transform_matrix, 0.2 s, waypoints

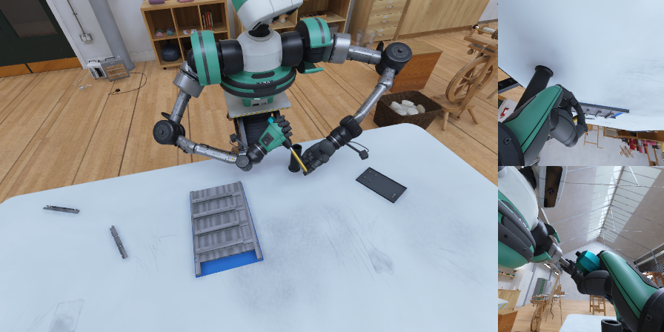R 270 50 181, -54 83 -14, 24 31 92, 0, tips 36 65 102, 20 36 70, 6 34 70, -9 30 67, -21 28 66. L 455 58 97, 57 -82 -3, 43 27 86, 0, tips 18 -40 106, 19 -52 108, 7 -45 63, -10 -43 56, -22 -42 51. Base. Camera 956 -221 694, -70 12 -71, 21 98 -5
right matrix: -0.806 0.240 -0.541 0.270 -0.463 0.312 0.829 0.050 0.368 0.919 -0.140 0.181; gripper: 0.000; thumb: 0.036 0.065 0.102; index: 0.020 0.036 0.070; middle: 0.006 0.034 0.070; ring: -0.009 0.030 0.067; little: -0.021 0.028 0.066
left matrix: 0.703 0.431 0.566 0.455 0.499 0.269 -0.824 0.058 -0.507 0.861 -0.026 0.097; gripper: 0.000; thumb: 0.018 -0.040 0.106; index: 0.019 -0.052 0.108; middle: 0.007 -0.045 0.063; ring: -0.010 -0.043 0.056; little: -0.022 -0.042 0.051
base: 0.000 0.000 0.000

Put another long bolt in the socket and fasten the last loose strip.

right matrix: -0.806 0.236 -0.543 0.269 -0.465 0.316 0.827 0.050 0.367 0.919 -0.144 0.181; thumb: 0.034 0.071 0.098; index: 0.022 0.045 0.055; middle: 0.006 0.045 0.057; ring: -0.010 0.040 0.053; little: -0.022 0.038 0.047
left matrix: 0.688 0.397 0.608 0.456 0.516 0.321 -0.794 0.059 -0.511 0.860 0.016 0.097; thumb: 0.019 -0.046 0.104; index: 0.021 -0.047 0.105; middle: 0.007 -0.045 0.064
